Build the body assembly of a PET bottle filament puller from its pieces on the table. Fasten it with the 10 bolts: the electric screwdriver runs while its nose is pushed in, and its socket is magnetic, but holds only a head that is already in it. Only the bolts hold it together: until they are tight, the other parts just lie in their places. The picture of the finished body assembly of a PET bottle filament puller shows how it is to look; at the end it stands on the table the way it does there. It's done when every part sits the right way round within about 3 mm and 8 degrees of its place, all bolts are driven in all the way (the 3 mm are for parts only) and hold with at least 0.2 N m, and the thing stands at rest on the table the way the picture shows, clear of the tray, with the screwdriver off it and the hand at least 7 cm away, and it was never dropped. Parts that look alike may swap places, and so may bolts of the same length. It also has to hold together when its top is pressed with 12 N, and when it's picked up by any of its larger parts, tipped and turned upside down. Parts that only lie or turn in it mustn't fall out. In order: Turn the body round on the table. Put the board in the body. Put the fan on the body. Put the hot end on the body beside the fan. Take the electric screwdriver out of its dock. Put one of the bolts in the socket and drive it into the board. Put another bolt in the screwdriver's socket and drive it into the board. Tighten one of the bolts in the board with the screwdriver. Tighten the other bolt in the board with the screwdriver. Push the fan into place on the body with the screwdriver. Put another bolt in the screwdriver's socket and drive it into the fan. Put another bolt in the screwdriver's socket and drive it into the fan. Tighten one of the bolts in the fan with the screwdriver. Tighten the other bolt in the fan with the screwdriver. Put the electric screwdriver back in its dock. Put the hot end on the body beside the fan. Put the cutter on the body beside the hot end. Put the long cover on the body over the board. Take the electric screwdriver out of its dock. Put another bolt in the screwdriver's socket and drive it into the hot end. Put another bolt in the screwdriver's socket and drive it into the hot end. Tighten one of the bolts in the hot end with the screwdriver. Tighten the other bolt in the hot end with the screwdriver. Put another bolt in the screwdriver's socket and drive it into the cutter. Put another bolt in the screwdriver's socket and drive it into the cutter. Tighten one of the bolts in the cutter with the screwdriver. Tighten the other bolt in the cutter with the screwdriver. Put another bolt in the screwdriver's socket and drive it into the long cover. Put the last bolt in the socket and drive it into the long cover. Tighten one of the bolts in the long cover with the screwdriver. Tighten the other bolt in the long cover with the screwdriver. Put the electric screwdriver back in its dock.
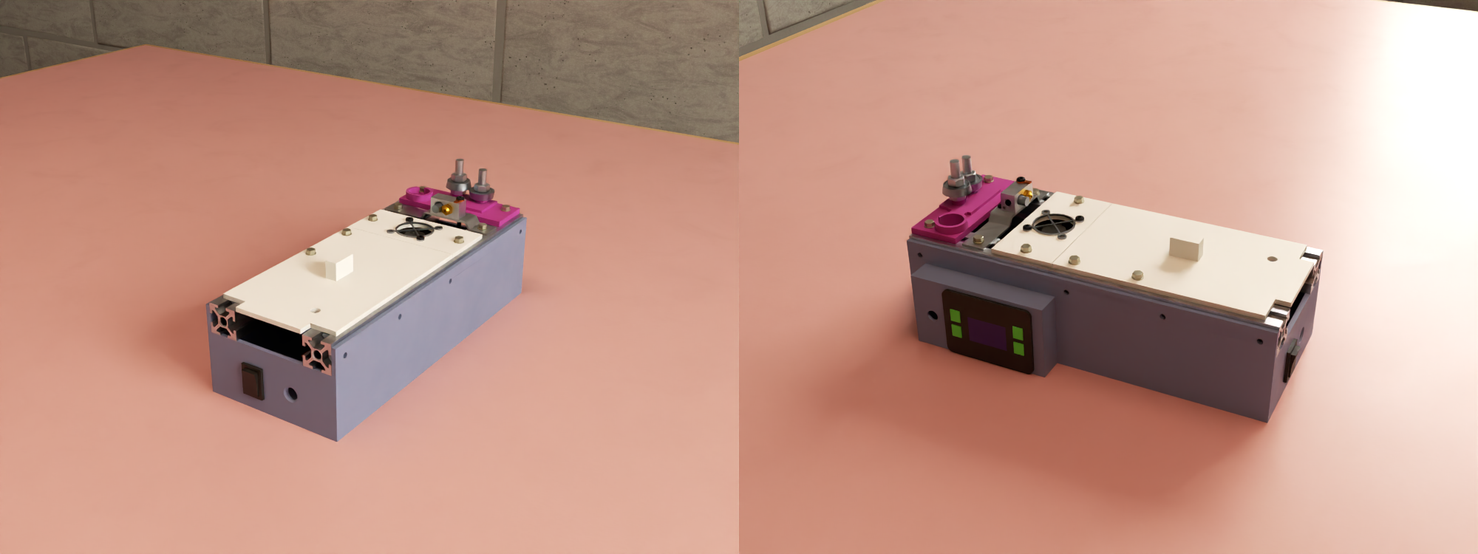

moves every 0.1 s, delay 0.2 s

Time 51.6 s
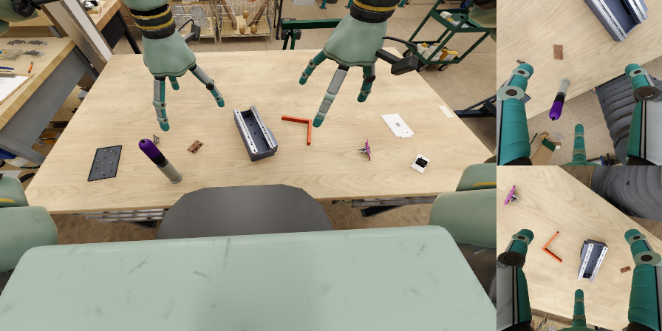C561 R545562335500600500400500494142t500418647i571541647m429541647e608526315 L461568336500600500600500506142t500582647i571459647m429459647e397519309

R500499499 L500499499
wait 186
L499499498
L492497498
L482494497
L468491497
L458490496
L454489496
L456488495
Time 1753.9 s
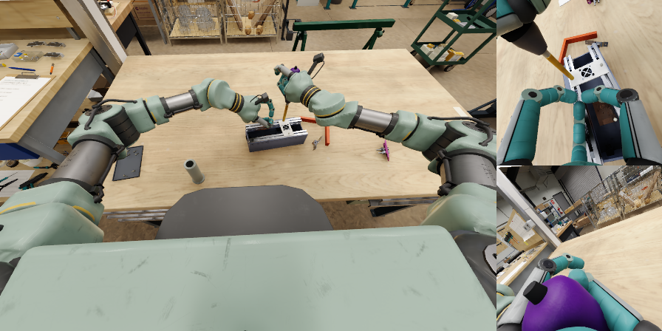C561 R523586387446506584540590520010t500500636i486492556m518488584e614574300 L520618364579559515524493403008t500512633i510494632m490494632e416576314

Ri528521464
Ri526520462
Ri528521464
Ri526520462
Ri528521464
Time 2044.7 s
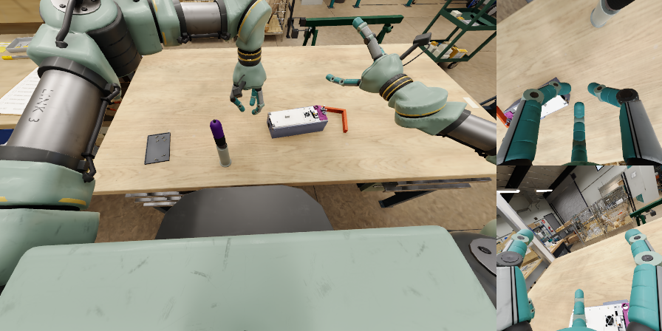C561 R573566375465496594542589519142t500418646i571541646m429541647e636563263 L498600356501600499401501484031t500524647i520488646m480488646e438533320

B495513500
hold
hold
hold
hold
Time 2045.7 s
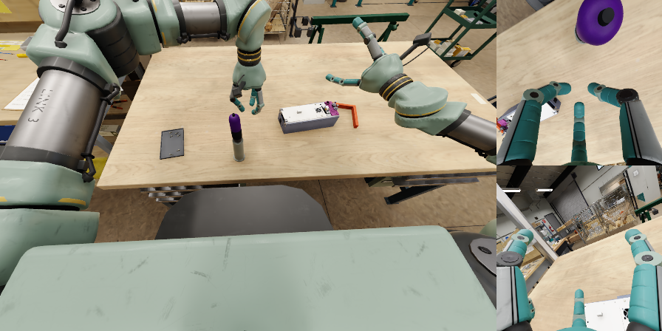C561 R574564380464496593542589520142t500418646i571541646m429541647e639561269 L500598361501600499402501482031t500524647i520488646m480488646e440532324

hold
hold
hold
hold
hold
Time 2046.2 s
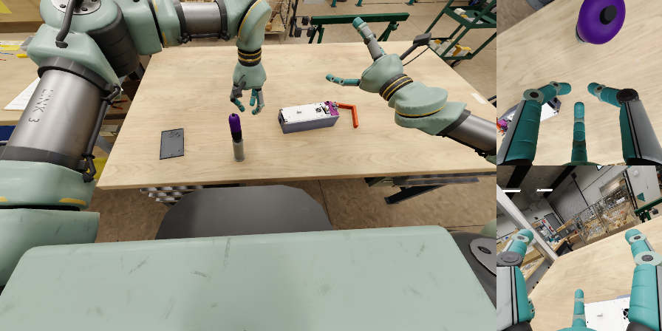C561 R575565380464496593542589520142t500418646i571541646m429541647e638561269 L500598361501600499402501482031t500524647i520488646m480488646e440532324

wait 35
L495496498
L487492498
L475486497
L465481496
L455478496
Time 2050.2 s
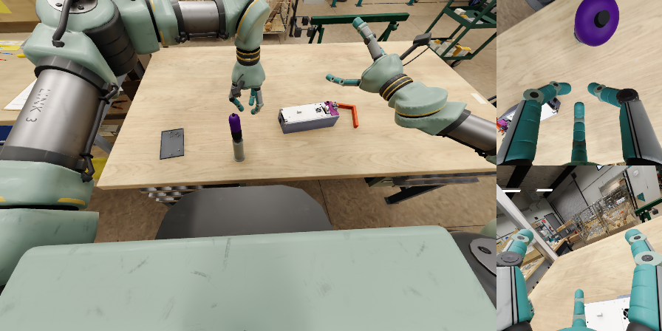C561 R575565380464496593542589520142t500418646i571541646m429541647e638561269 L498597361501600499402501482031t500524647i520488646m480488646e438531323

L449479495
L445482495
L444485495
L442489495
L441493494
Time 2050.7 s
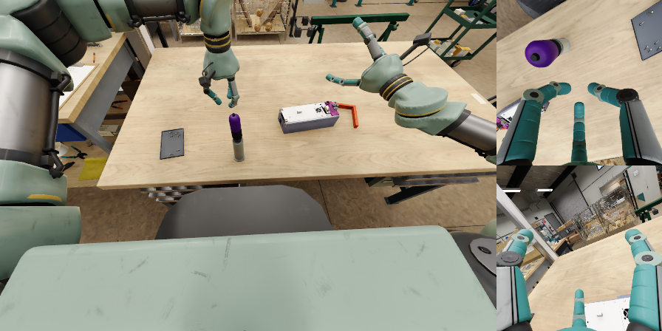C561 R575565380464496593542589520142t500418646i571541646m429541647e639561269 L479589359501600499402501482031t500524647i520488646m480488646e420525319

L440496494
L441499495
L441501496
L441503497
L441505497
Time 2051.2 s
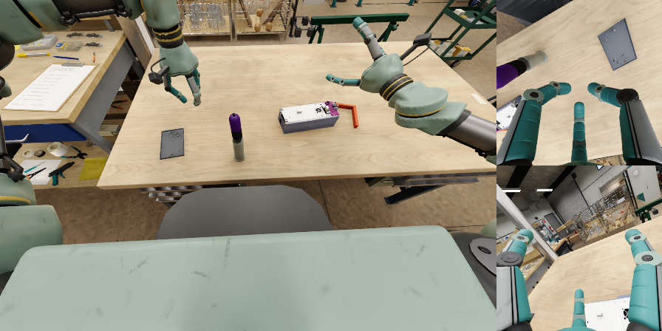C561 R575565380464496593542589520142t500418646i571541646m429541647e639561269 L453586357501600499402501483031t500524647i520488646m480488646e400523310

L442508497
L444511496
L445515495
L449517495
L455518496
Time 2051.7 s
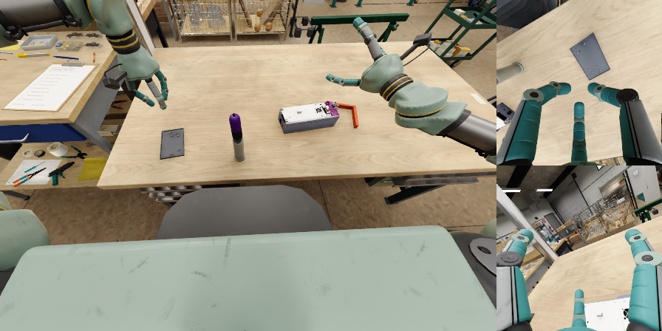C561 R575565380464496593542589520142t500418646i571541646m429541647e639561269 L426589356501600499402501482031t500524647i520488646m480488646e385526299

L464516496
L474512497
L484507497
L492503498
hold
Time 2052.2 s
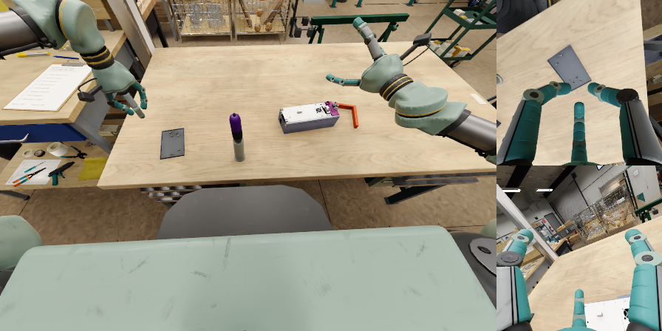C561 R575565380464496593542589520142t500418646i571541646m429541647e639561269 L407597355501600499402501483031t500524647i520488646m480488646e376531291

hold
hold
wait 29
R493500498500499500500
R484501496500497499500
R471503493499494499500
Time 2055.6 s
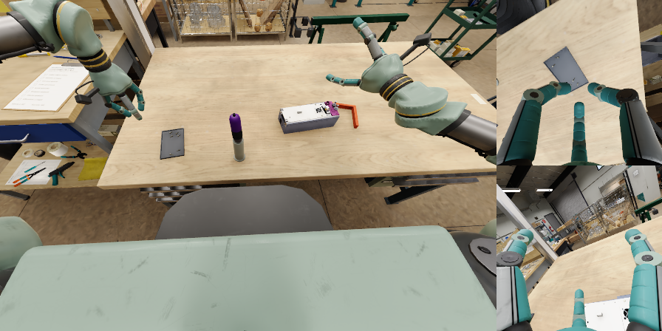C561 R575565380464496593542589520142t500418646i571541646m429541647e639561269 L405598355501600499402501482031t500524647i520488646m480488646e376532291

R462504491499492499500
R454507488499490499500
R450509485499489498500
R448512481499488499500
R449514477499487499500
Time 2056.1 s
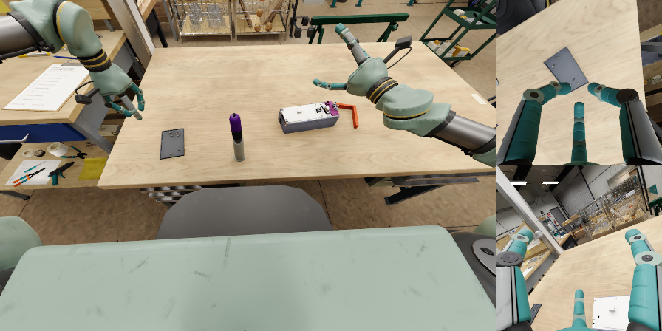C561 R562567377456498590541588522142t500418646i571541646m429541647e637563274 L405598355501600499402501482031t500524647i520488646m480488646e376532291

R451516474500487500500
R453516473500487500500
R455518471500487500500
R456519470500487500500
R458521469500487500500
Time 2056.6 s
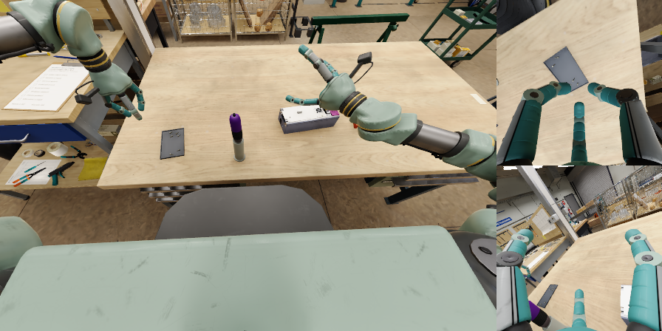C561 R539574367439499579537588529142t500418646i571541646m429541647e633569280 L406598354501600499402501482031t500524647i520488646m480488646e376532291

R460522467500487501500
R462525466500487501500
R463526466500487501500
R465527465500487501500
R468528464500487501500
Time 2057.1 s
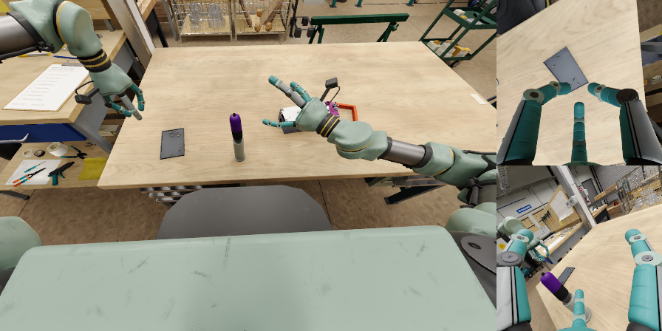C561 R519584353424499566530588536142t500418646i571541646m429541647e627579284 L406598354501600499402501482031t500524647i520488646m480488646e376532291

R473527465500488501500
R478523468500490501500
R484517475500492501500
R489512482500494501500
R494506490
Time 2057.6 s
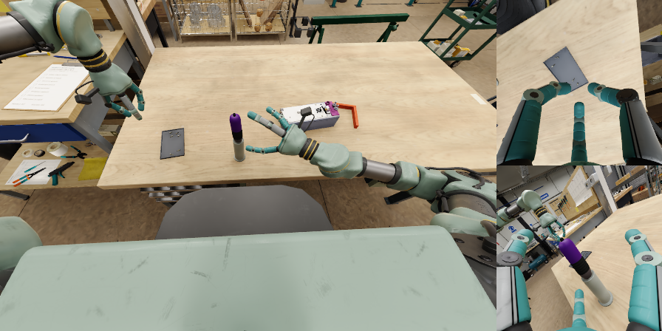C561 R505597337413498550521589541142t500418646i571541646m429541647e622593282 L406598354501600499402501482031t500524647i520488646m480488646e376532291

hold
hold
R500499499
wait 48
R498499500
R492499503
R483500507
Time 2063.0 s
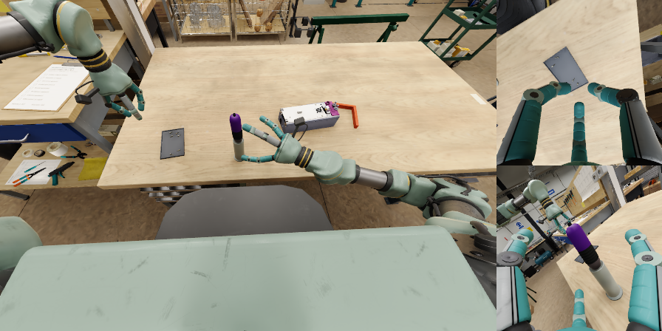C561 R502600332411497546518589542142t500418646i571541646m429541647e620597279 L406598355501600499402501482031t500524647i520488646m480488646e376532291

R475499512
R469499515
R466498517501500500500
R465498517
R469498515
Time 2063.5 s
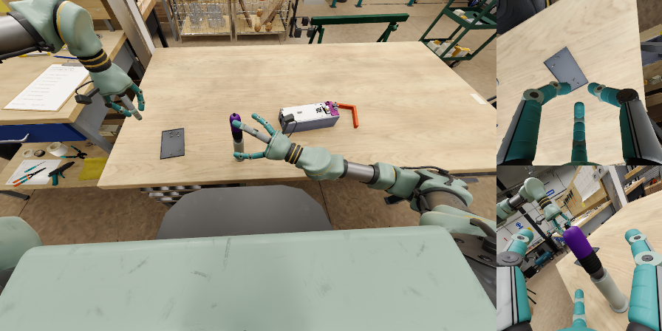C561 R492600337411497545518589542142t500418646i571541646m429541647e610599291 L405598355501600499402501482031t500524647i520488646m480488646e376532291

R474498512
R480498509
R484497507
R486498506
R488498505
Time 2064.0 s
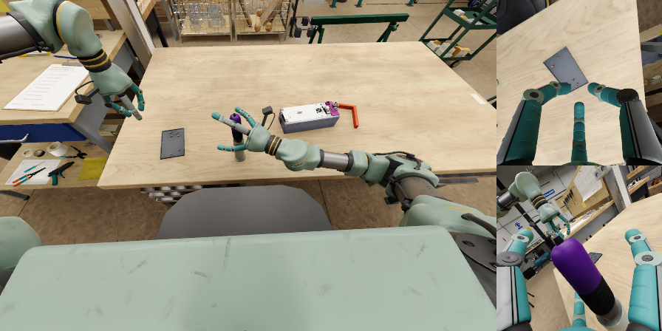C561 R480600343411496545518589543142t500418646i571541646m429541647e601599299 L406598354501600499402501482031t500524647i520488646m480488646e376532291

R493498503
hold
hold
hold
hold
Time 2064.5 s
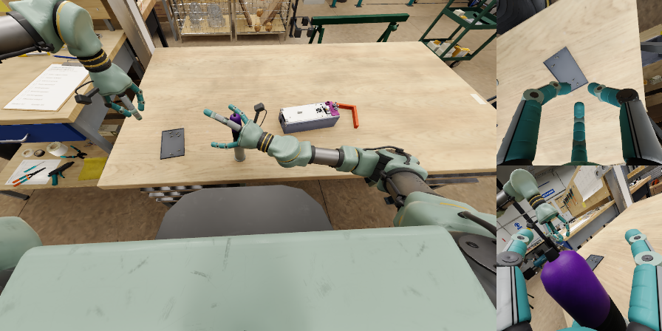C561 R476600345411496545518589543142t500418646i571541646m429541647e597599303 L406598354501600499402501482031t500524647i520488646m480488646e376532291

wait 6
Rt500504502i488493504m512493504
Rt500519505i437463497m562464498
Rt500546505i406444456m594445457
Rt500566494i418453403m583452404
Rt500558487i477489378m525486377
Rt500536486i492514391m507511387
Rt500515491i496521398m505518396
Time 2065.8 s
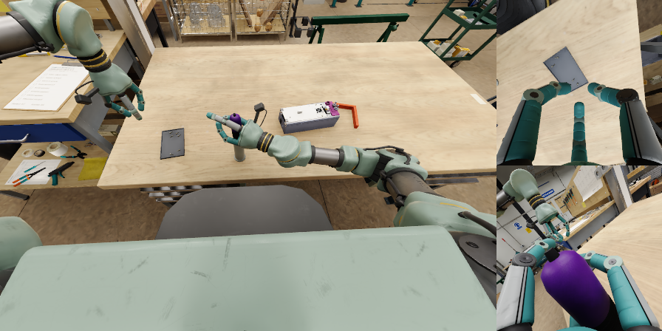C561 R476600345411496545518589543025t500474649i504481627m496484628e597599303 L406598354501600499402501482031t500524647i520488646m480488646e376532291

Rt500513493i494520405m509516403
Rt500504497i497517414m516510411
Rt500499500i511514453m503507420
Rt500502499i520515457
Rt500499500i523516453m496512418
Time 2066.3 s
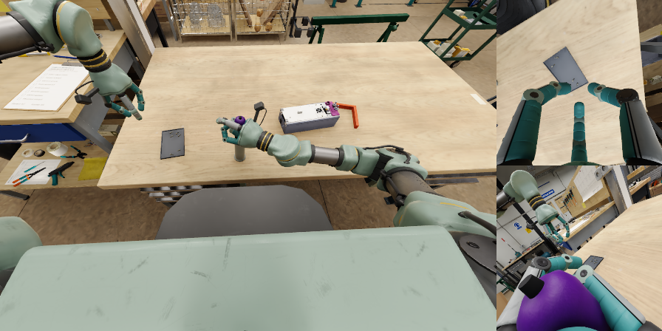C561 R475599346411496545518588543002t500497637i486489560m500493600e596599303 L406598354501600499402501482031t500524647i520488646m480488646e376532291

Rt500504498i526516454m481520423
Rt500501499i525515456m471524429
Rt500504498i527516456m469524432
Rt500501500i530517458m465525433
Rt500503500i529516460m465524434
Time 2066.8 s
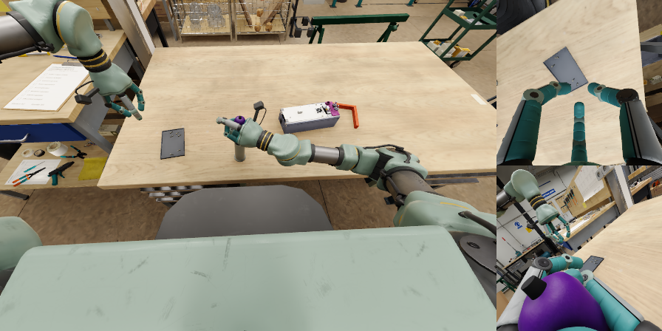C561 R475599346411496545518588544011t500499636i485491559m516485586e596598303 L406598354501600499402501482031t500524647i520488646m480488646e376532291

Rt500500501i532517461m466523433
Rt500501501i531516462m465523433
Rt500502500i530515459m464522434
Rt500503499i530515460m464522434
R503503496t500504498i532516462m463521434
Ri531516462
Rt500503498i531515459
Ri529514461m462519434
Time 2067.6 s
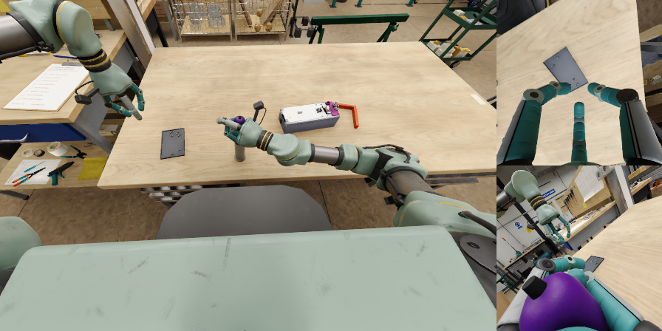C561 R475599346411496545518588544012t500502636i486491558m518487586e596598303 L406598354501600499402501482031t500524647i520488646m480488646e376532291

Rt500503499i532516462
Ri531515462
Ri532516462
Rt500502499i531516463m462518434
Ri530515460
Ri532516462m461518435
Rt500501499i531516463m461517435
Ri530515459
Ri532516462
Ri531516463
Ri530515459m460516435
Ri530515460
R504502497i529515461
R504496497i530516463
R505489497i530516460m460515435
R505478496i529515461
R504469496
R503459496i531517462
